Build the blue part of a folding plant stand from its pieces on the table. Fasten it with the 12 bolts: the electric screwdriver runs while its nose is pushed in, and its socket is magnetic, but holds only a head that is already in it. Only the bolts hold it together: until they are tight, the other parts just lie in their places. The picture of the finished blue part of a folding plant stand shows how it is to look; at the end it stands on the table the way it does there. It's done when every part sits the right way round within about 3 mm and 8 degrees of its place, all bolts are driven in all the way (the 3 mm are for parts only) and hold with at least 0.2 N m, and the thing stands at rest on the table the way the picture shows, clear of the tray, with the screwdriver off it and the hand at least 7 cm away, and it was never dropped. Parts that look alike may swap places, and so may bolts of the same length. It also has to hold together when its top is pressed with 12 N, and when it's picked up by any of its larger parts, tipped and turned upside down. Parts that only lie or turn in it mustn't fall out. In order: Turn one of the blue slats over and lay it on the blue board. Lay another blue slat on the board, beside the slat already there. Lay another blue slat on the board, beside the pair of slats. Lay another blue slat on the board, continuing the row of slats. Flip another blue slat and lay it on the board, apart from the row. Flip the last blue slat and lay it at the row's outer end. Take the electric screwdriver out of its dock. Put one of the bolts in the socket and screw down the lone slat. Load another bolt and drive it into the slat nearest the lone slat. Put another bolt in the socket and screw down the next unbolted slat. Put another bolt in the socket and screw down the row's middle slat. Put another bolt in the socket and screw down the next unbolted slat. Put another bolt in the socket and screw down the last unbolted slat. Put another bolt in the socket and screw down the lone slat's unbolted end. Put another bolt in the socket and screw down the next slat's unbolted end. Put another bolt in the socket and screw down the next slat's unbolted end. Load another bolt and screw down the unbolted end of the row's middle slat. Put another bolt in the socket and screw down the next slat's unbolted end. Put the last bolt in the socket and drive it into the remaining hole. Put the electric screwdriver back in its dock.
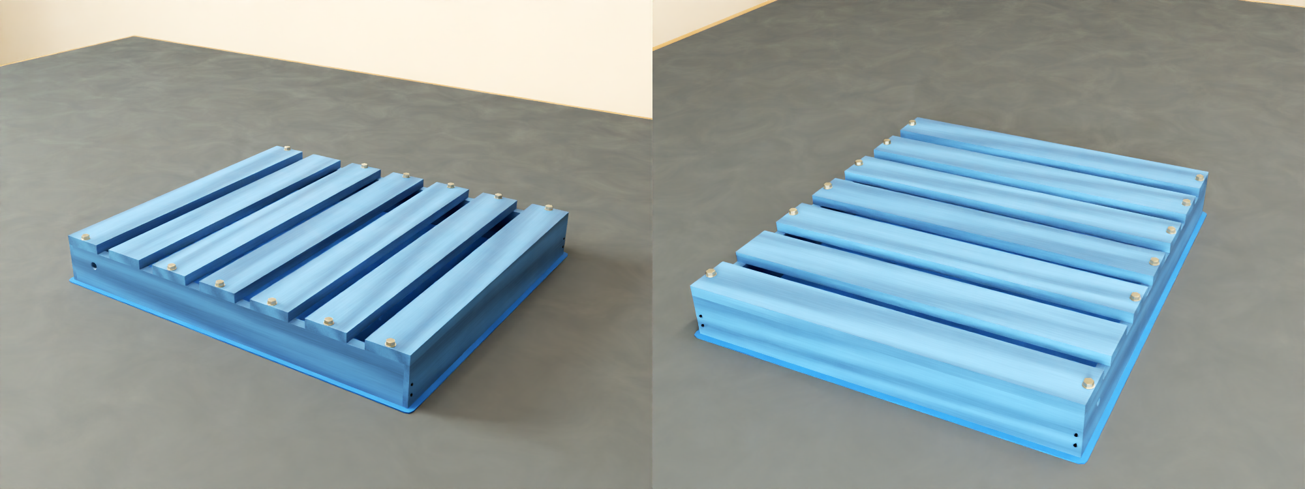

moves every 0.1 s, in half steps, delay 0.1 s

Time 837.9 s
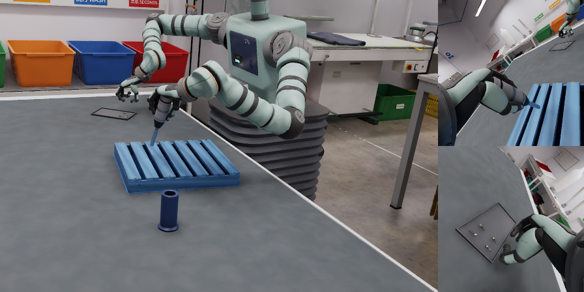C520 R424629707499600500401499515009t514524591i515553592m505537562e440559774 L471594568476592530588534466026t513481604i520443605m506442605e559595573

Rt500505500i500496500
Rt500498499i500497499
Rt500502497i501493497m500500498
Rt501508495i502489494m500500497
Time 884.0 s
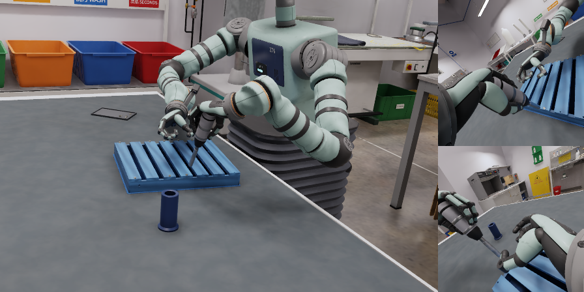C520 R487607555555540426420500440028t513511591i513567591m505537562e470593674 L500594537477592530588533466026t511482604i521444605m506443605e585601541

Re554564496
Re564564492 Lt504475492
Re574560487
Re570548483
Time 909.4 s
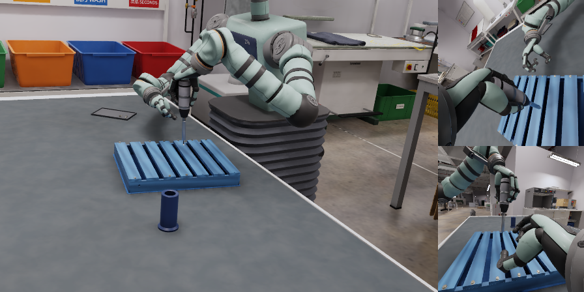C520 R477610607571555456473464411028t513511591i513568592m505537562e461608718 L486589580501600503593500463026t512482604i521444605m506443605e567585568

R502482452514524476500 L508496492496502504500
R504482452514524476500
R506482450514522476500
R506482452514522476500
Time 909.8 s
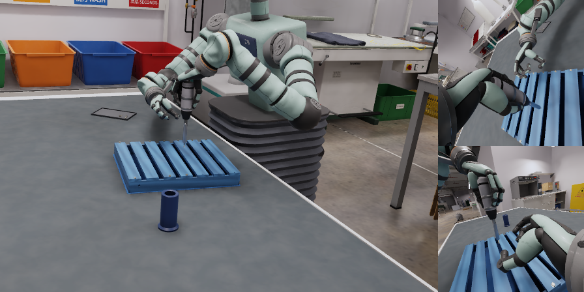C520 R478607596573547450453482414028t513511591i513568592m505537562e461603709 L487589578499600502592501462026t512482604i521444605m506443605e568586568

R506482456512522478500
R506484460510520480500
R504488470508514486500
R502490482506510492500
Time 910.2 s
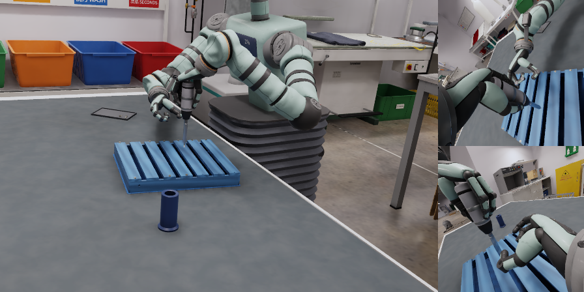C520 R479604586573540444440497420028t513511591i513568592m505537562e464600701 L487589578499600502592501462026t512482604i521444605m506443605e568585568

R502492494504506496500
R502494500
hold
hold
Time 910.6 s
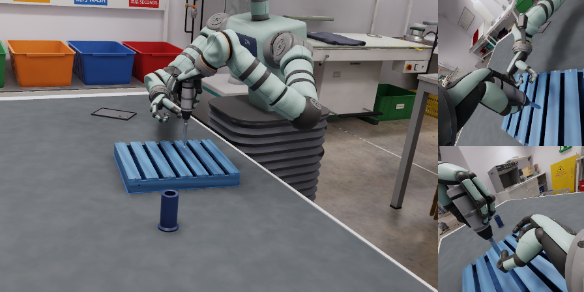C520 R479604585572540443438500421028t513511591i513568592m505537562e465599700 L487589578499600502592501462026t512482604i521444605m506443605e568585568

hold
B500502500
B500513500
B501528500
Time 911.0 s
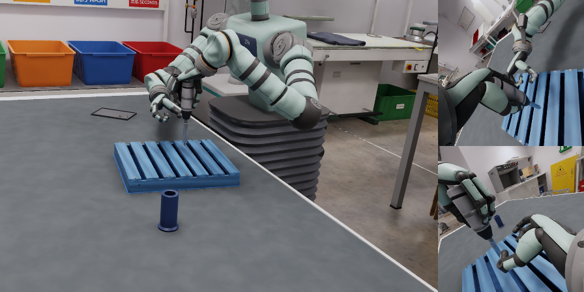C520 R479603584572540443438500421028t513511591i513568592m505537562e466600698 L487588578500600501592501462026t513482604i521444605m506443605e569586566

R508500494500500500500 B501541500
B501549500
B501551500
B501545500
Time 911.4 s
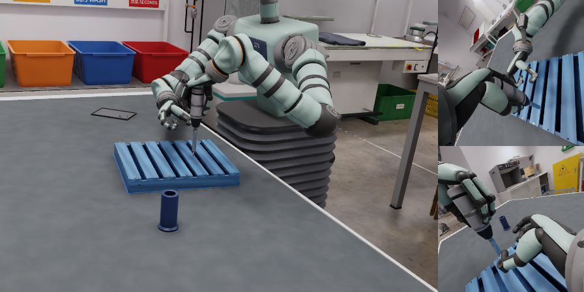C520 R489604564572540443438500421028t513511591i513568592m505537562e475600680 L497589557499600502592502462026t513482604i521444605m506443605e578586548

B500533500
B500518500
R496492514
hold
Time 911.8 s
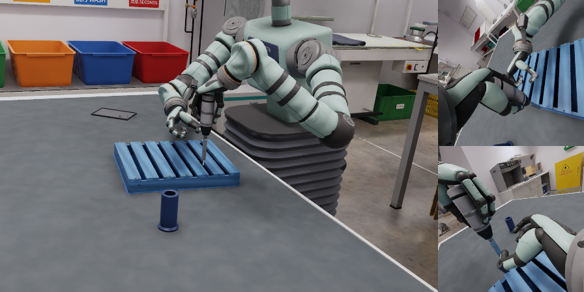C520 R493604556572540443438500421028t513511591i513568592m505537562e479600672 L501589550499600502592501462026t513482604i521444605m506443605e582585539

hold
hold
hold
hold
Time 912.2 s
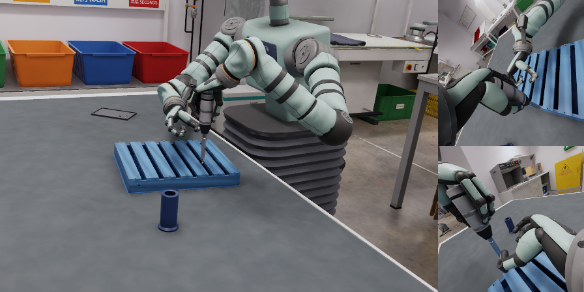C520 R493604556572540443438500421028t513511591i513568592m505537562e479600672 L501589550499600502592501462026t513482604i521444605m506443605e583586540

hold
hold
hold
hold
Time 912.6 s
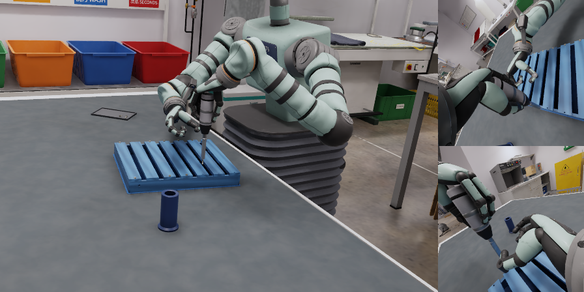C520 R493604556572540443438500421028t513511591i513568592m505537562e479600672 L501589550499600502592501462026t513482604i521444605m506443605e582585540

hold
hold
R502496506 L500498506
R502496508 L502504508
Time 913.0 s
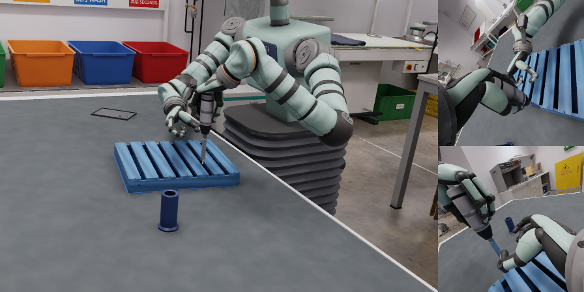C520 R493604556572540443438500421028t513511591i513568592m505537562e479600672 L501589550499600502592501462026t513482604i521444605m506443605e582586540

R502496510 L502510510
R502496512 L502514512
R504496514 L502514512500502500500
R504496514e492498508 L502512512
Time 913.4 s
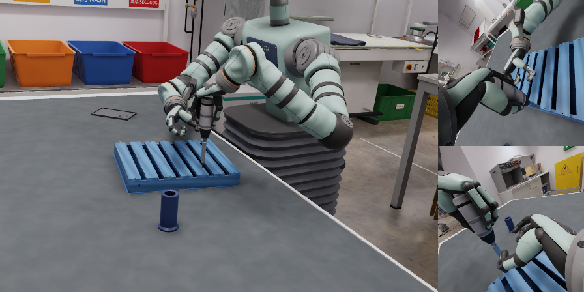C520 R493604558572540443438500421028t513511591i513568592m505537562e479601674 L501593552499600502592501461026t513482604i521444605m506443605e583589541

R502496510 L500508508
L500502506
Lt502475492
L502494502
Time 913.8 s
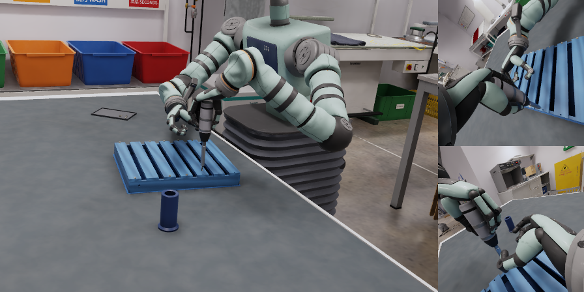C520 R493604559572540443438500421028t513511591i513568592m505537562e478601675 L501595553499600502592501461026t512482604i521444605m506443605e583590542

hold
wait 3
Lt503475492
hold
hold
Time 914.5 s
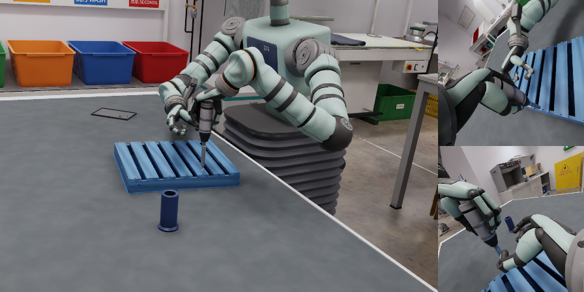C520 R493604559572540443438500421028t513511591i513568592m505537562e478601675 L501595553499600502592501461026t512482604i521444605m506443605e583590542

hold
L502496504
L502498504
L502500502
L504502502
L506504502
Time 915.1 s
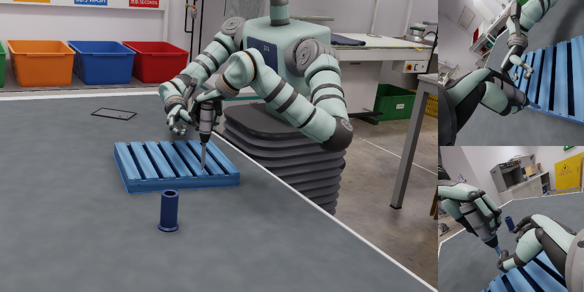C520 R493604559572540443438500421028t513511591i513568592m505537562e478601675 L502596553499600502592501461026t512482604i521444605m506443605e584591542

L504502502
L502498502
hold
hold
hold
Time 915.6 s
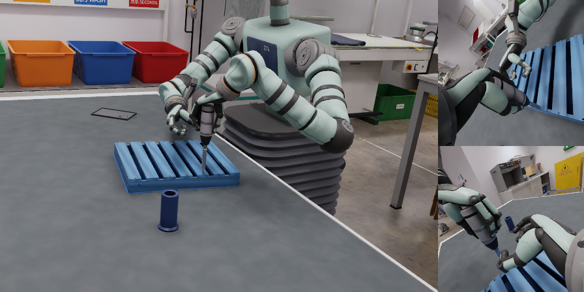C520 R493604559572540443438500421028t513511591i513568592m505537562e478601675 L502597553499600502592501461026t512482604i521444605m506443605e585591543

hold
hold
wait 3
L500498502
L500502500
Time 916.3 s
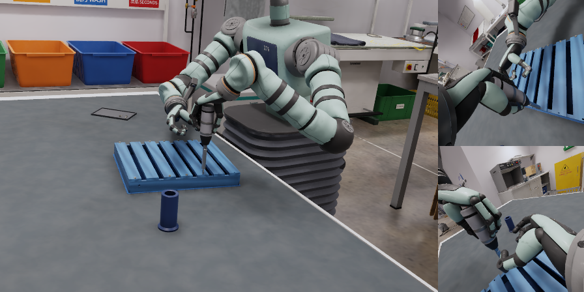C520 R493604559572540443438500421028t513511591i513568592m505537562e478601675 L502597552499600502592501461026t512482604i521444605m506443605e585592543

L500502502
L502498504498500502500
L502496504
hold
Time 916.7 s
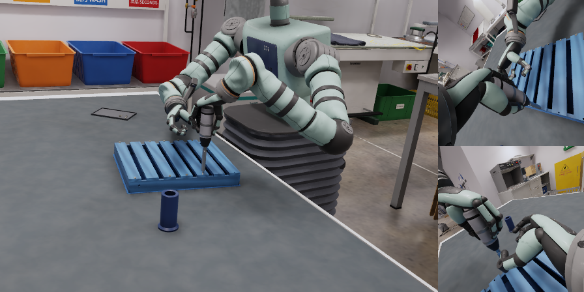C520 R493604559572540443438500421028t513511591i513568592m505537562e478601675 L502598552499600501592502461026t512482604i521444605m506443605e585593543

hold
hold
hold
hold
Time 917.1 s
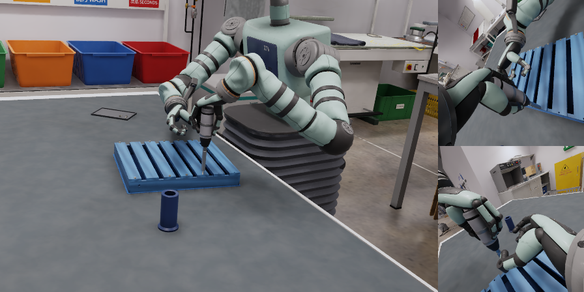C520 R493604559572540443438500421028t513511591i513568592m505537562e478601675 L502598552499600501592502461026t512482604i521444605m506443605e585593543

hold
hold
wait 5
R504496502
R508500498
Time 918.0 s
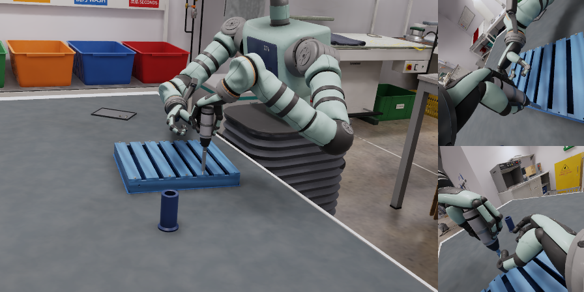C520 R493604559572540443438500421028t513511591i513568592m505537562e478601674 L502598552499600501592502461026t512482604i521444605m506443605e585593543

R516504492 L502496504
R524508486 L502498504
R530512482 L502500502
R532512480e516496478 L502500502498500502500
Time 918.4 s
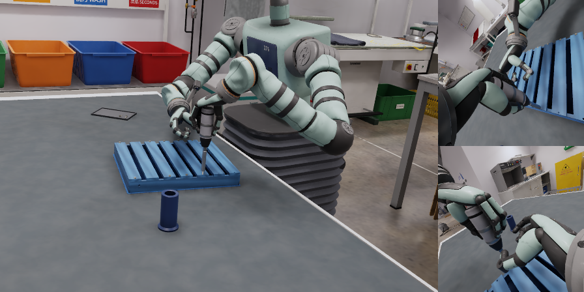C520 R497606556572539443438500421028t513511591i513568592m505537562e481601671 L502599553499600501592502461026t512482604i521444605m506443605e585593544

R528510484e506488480 L502498504
R520506488 L500498504
R516504492e500488488 Le494510506
R510502496
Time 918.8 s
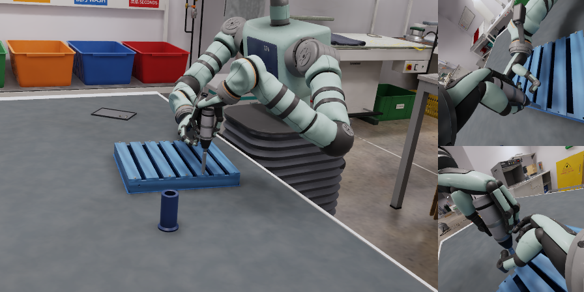C520 R503609552572539443438500421028t513511591i513568592m505537562e482599668 L502600553498600501592502461026t512482604i521444605m506443605e585594544

R504498500e494490494
R504496502
hold
hold
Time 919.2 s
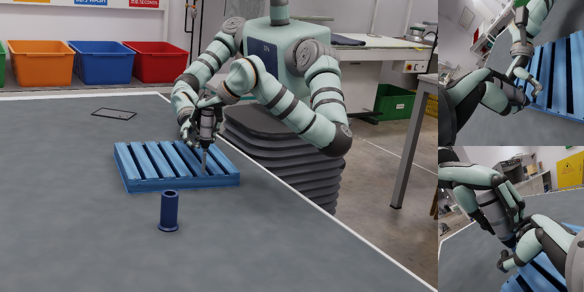C520 R504609551572540443438500421028t513511591i513568592m505537562e482598668 L502600553498600501592502461026t512482604i521444605m506443605e585595544

Rt501506500i501495500
hold
Ri501495500
Ri501495500
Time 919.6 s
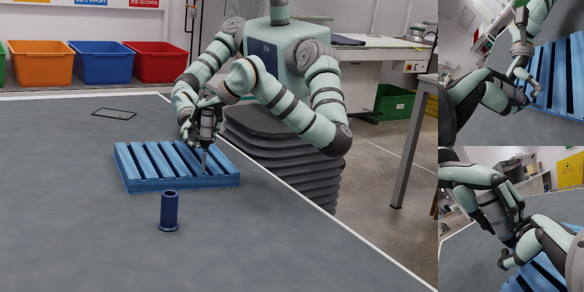C520 R504609551572540443438500421022t514516591i514564592m505537562e482598668 L502600553498600501592502461026t512482604i521444605m506443605e585595544

Ri501495500
Ri500495500
Rt500502500i500495500
Rt500504500i500497500
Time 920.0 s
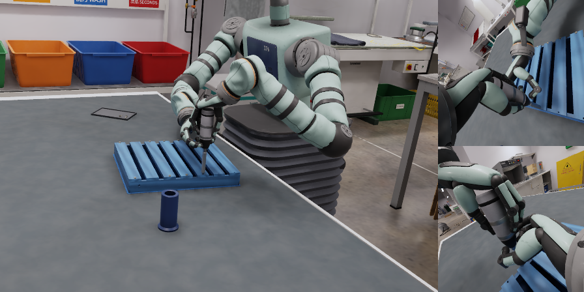C520 R504609551572540443438500421017t514518591i514558592m505537562e482598668 L502600553498600501592502461026t512482604i521444605m506443605e585595544

Rt500504499i500500499
Rt500504499i500501499
Rt500500499i501497499
Rt500505498i501491497m500500498 Lt502475492
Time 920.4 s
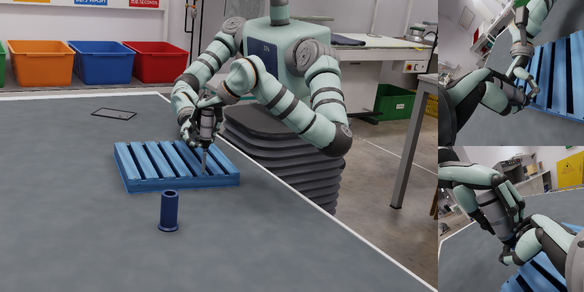C520 R504609551572540443438500421014t514521591i514558592m505537562e482598668 L502600553498600501592502461026t513482604i521444605m506443605e585595544

Rt501511496i502486494m500500497
Rt501513495i502485493
Rt502514495i503485493m500500497
hold
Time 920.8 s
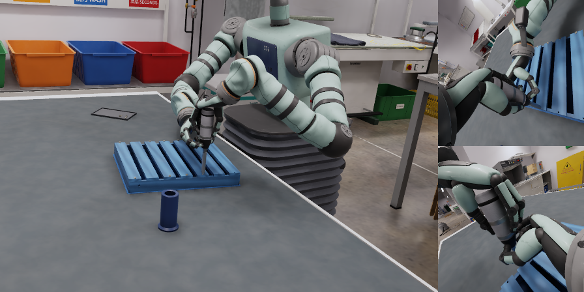C520 R504609551572540443438500421011t514523590i514555591m505537559e482598668 L502600553498600501592502461026t513482604i521444605m506443605e585595544

Rm500500497
hold
Rm500500497
hold
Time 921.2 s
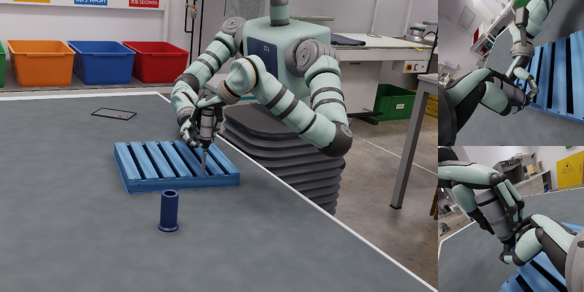C520 R504609551572540443438500421010t514523590i515555591m505537555e482598668 L502599553498600501592502461026t513482604i521444605m506443605e585595544

Rm500500498
Rm500501498
L502498502t501487497i499507498m500506498
Lt500499500i500501500m500501500
Lt500501500i500499500m500499500
Lt500501500i500498500m500498500
Lt500501500i500498500m500498500
Lt500502500i500497500m500497500
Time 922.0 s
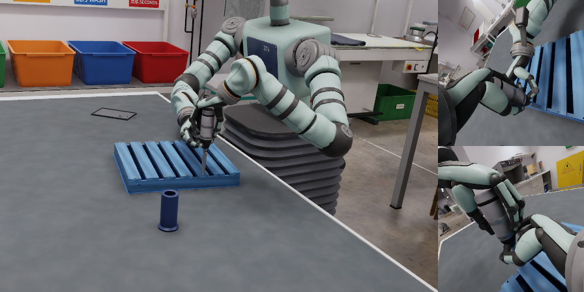C520 R504609551572539443438500421011t514523591i515555591m505538553e482598668 L502600552498600501592502461032t513485605i521441606m506440605e585595544

Lt500503500i499494500m500496500
L500498504i499495500
Rt502513494 Lt500501500i499497500
Lt500499500
L502496502
L502494502
